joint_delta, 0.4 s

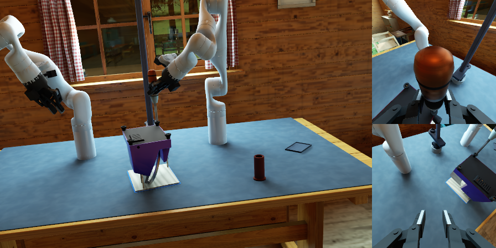R joints -48 37 -63 77 8 100 135, 420 -342 331, -34 35 -88, 54 84 12, 33. L joints 6 25 -12 96 -43 91 -51, 306 35 340, -59 -58 -56, -70 71 0, 35. Camera 1786 22 599, -96 8 -27, 11 99 -8

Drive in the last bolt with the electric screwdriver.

L501496499505499499500467
